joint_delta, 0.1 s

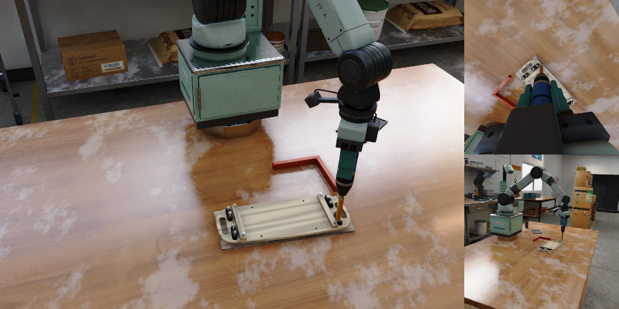R joints -5 44 12 92 -11 44 -31, 519 92 950, 0 1 -100, 79 -61 0, 36. Camera 1178 -361 1541, -77 24 -59, 30 95 0

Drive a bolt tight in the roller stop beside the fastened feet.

R502497500508500496499491
